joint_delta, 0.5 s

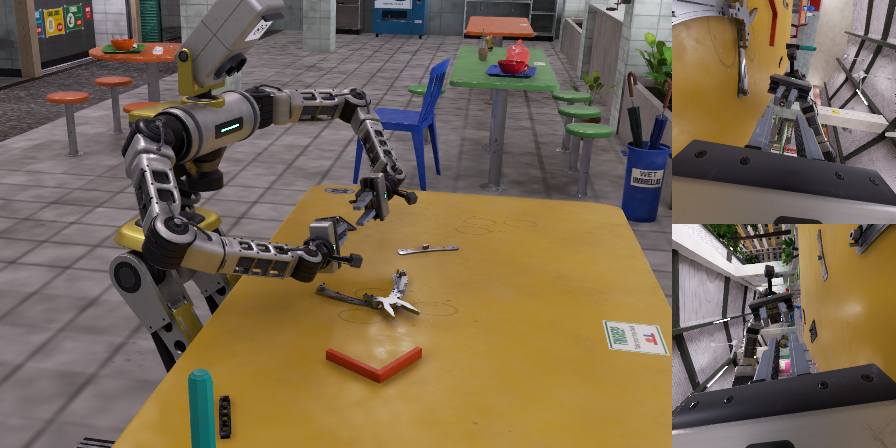R joints 57 45 -86 95 -7 43 -32, 405 0 130, -6 100 0, 14 0 -99, 15. L joints 88 58 -119 102 9 44 -41, 410 94 146, 2 -99 -16, -13 -17 98, 30. Torso joints 348. Base. Camera 1096 -1511 747, -40 85 -34, 90 43 1

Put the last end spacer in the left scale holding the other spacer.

R426441553465561497438485 L471487515504525480485496 T506 B500500500
